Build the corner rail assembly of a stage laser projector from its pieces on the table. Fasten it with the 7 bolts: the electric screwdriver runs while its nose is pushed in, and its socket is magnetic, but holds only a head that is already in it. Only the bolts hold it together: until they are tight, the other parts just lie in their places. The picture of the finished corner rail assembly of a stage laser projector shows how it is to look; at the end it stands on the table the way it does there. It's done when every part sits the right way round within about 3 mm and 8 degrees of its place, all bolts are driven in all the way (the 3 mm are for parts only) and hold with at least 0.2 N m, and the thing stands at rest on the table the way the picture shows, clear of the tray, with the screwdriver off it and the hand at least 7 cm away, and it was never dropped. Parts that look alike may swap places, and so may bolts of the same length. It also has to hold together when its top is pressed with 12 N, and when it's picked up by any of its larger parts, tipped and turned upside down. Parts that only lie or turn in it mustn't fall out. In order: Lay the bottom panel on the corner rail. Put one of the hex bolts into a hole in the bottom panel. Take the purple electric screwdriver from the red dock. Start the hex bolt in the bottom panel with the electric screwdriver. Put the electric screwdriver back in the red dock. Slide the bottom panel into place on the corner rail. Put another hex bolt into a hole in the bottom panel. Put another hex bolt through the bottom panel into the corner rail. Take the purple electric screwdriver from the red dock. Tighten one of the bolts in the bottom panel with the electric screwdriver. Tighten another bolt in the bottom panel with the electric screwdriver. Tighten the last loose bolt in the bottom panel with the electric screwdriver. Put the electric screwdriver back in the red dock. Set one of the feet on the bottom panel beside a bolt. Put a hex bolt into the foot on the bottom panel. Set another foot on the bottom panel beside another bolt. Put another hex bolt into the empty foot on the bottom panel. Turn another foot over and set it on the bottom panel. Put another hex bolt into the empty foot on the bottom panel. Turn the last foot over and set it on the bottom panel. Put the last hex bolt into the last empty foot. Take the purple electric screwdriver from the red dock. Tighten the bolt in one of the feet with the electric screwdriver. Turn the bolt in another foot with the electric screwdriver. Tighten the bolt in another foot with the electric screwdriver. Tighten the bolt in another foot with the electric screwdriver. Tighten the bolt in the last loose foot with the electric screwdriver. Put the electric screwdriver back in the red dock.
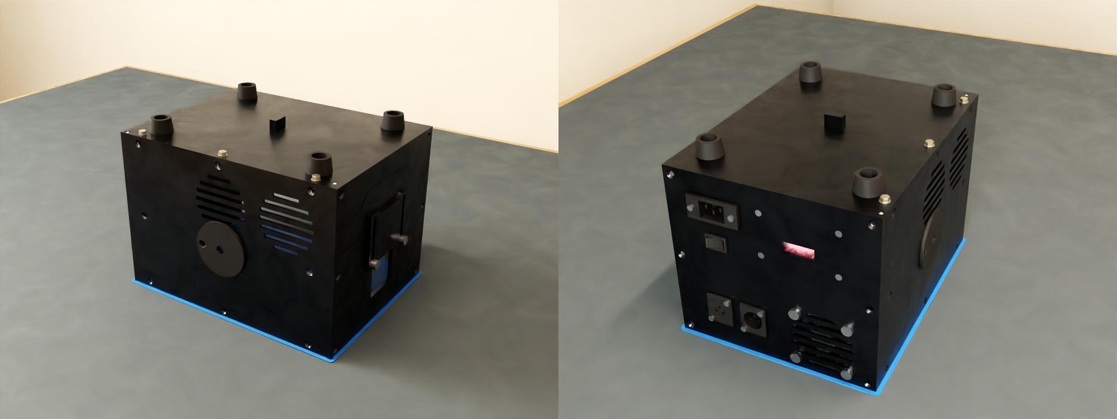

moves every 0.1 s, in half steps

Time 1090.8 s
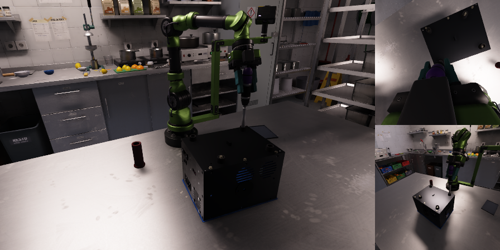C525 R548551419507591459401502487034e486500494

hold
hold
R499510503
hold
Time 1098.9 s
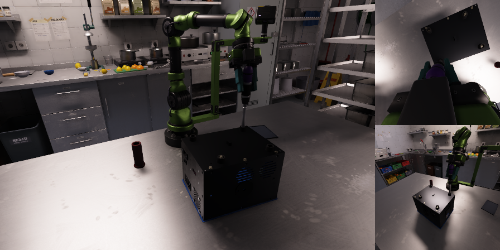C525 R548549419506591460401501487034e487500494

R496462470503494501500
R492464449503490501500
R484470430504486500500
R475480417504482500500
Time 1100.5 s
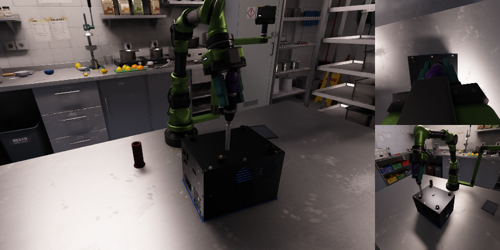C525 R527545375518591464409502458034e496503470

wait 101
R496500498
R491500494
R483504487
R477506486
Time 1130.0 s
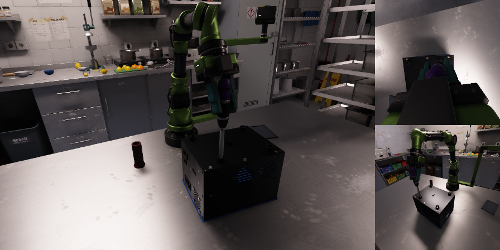C525 R522549372519591463409502458034e496503468

hold
hold
hold
hold
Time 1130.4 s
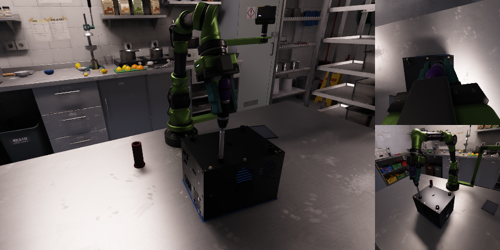C525 R522549372519591464409502458034e496503468

hold
hold
hold
hold
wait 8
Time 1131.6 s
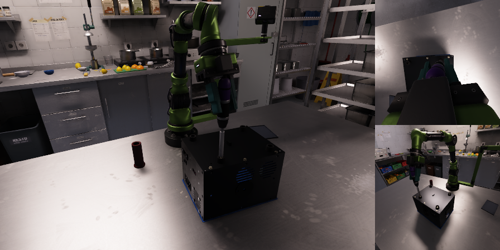C525 R522549372519591464409502458034e496503468

hold
hold
hold
hold
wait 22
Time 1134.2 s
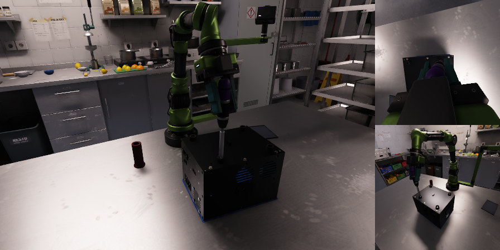C525 R522549372519591464409502458034e496503468

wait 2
R500500500
hold
R500498500
hold
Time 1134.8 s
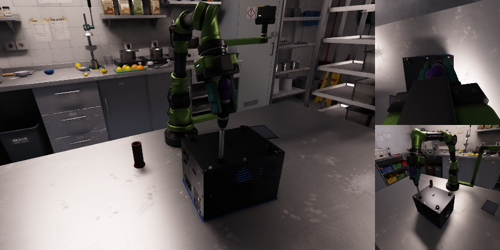C525 R522549372518591464409502458034e496503468

R500496500
hold
hold
R500496500
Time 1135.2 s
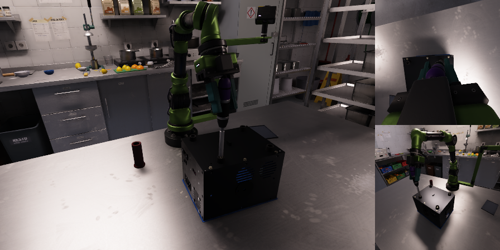C525 R522548372518591464409502458034e496503468

hold
hold
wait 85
R500496500
R500494500
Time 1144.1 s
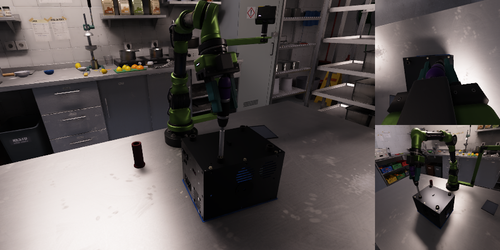C525 R522548372518591464409502458034e496503468

R500492500
R498488501500502500500
R492486502500506500500
R484488505500510500500
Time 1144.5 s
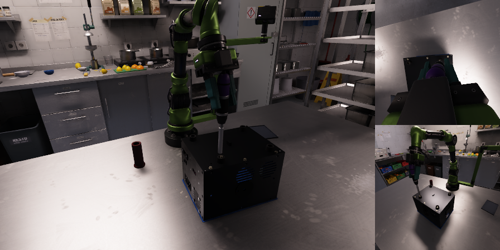C525 R521546372517591463408502461034e496503468

R478492506499512498500
R475494508499516498500
R476496507500516500500
R481498507500514500500
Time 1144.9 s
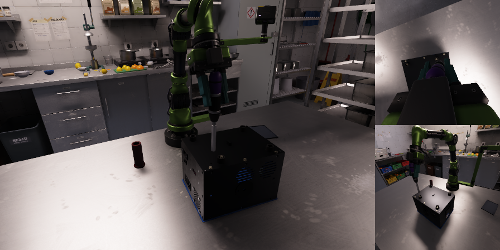C525 R516545373514591461404502471034e495502471

R486500504500510500500
hold
hold
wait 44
R506500499
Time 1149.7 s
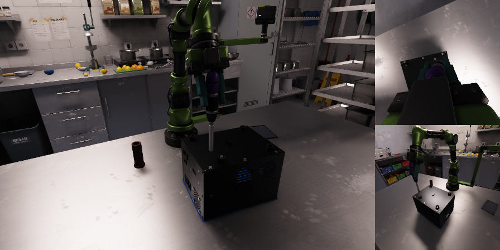C525 R515545374513591461404502474034e494502472

R516500495
R527502491
R532504487
R537506487
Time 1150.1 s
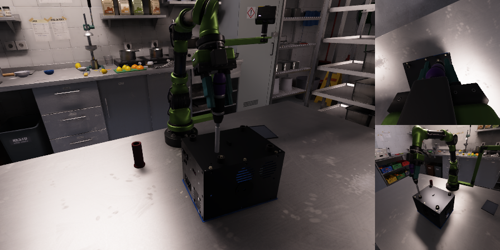C525 R520546372512591461404502474034e496503469

R533506489
R523506491
R511508495
R504510500
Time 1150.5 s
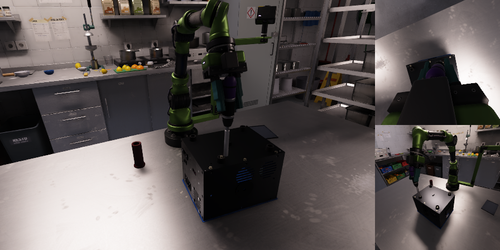C525 R525547370513591461404502474034e498504467

R501508502
R498504501
hold
hold
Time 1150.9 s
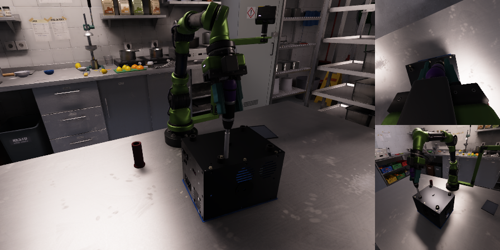C525 R525549370513591461404502474034e498504467

R498498501
hold
R497498502
hold
hold
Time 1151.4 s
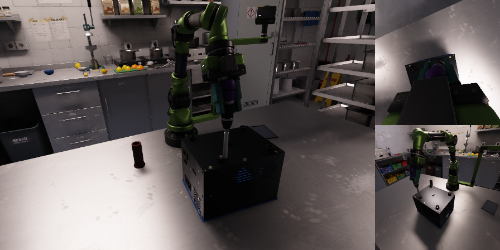C525 R524549370513591461404502474034e497504467

hold
R499498503
hold
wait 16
R499498498
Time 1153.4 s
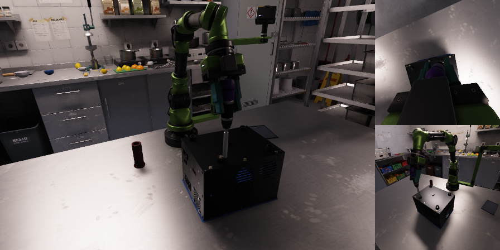C525 R524549371513591461404502474034e497503468

R499494498
R502490499
R500486500
R497484502
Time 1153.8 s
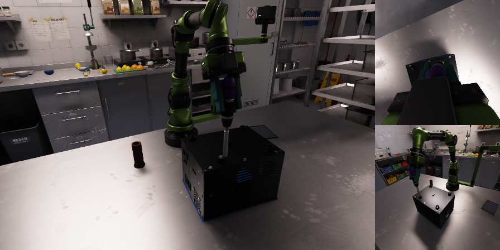C525 R524547371513591461404502474034e497504467

R487484506500502500500
R477484509
R470490511
R466496514
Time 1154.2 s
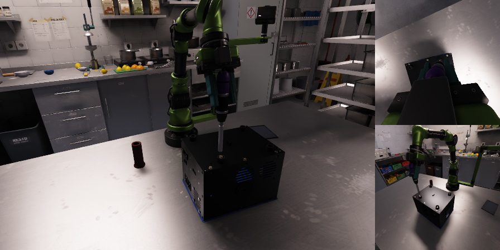C525 R520544372512591461403502474034e496503469

R470498511
R477500509
R487502506
R494500501
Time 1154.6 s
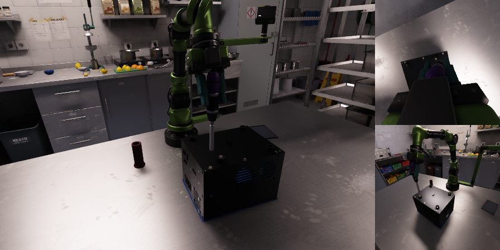C525 R515545374512591461403502474034e494502472

hold
R498498501
hold
hold
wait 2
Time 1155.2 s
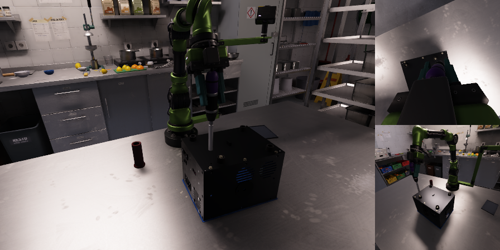C525 R515545374512591461403502475034e494502472

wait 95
R502500499
R505500497500502500500
R513502494500506500500
R524504493500508500500
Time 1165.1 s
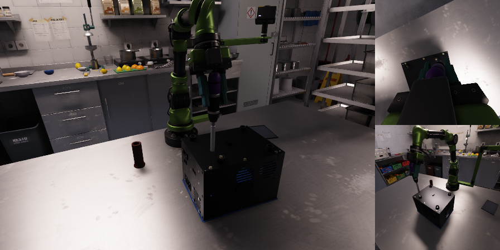C525 R516545373511591461403502476034e495502471

R530506491500510500500
R527508491500510500500
R519508493
R510504497499502498500
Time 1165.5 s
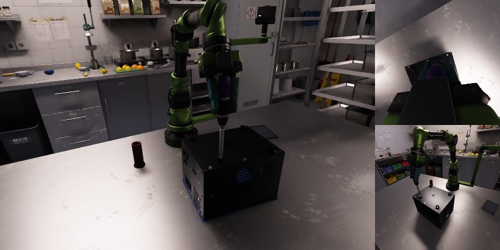C525 R522547372509591460402502482034e497503469

R502502499
R498500501500502500500
hold
R500498500
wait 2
